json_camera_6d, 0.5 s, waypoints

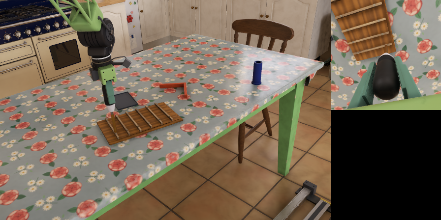R -194 -34 1032, 9 86 51, 44 42 -79, 36. Base. Camera 633, -7 -86 -50
{"arm": {"position": [-0.194, -0.034, 1.032], "rotation": [0.893, -0.291, 0.344, 0.442, 0.421, -0.792], "gripper": 0.036}, "base": [0.000, 0.000, 0.000]}

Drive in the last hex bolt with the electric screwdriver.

{"arm": {"position": [-0.195, -0.026, 1.037], "rotation": [0.893, -0.289, 0.345, 0.442, 0.420, -0.792], "gripper": 0.000}, "base": [0.000, 0.000, 0.000]}
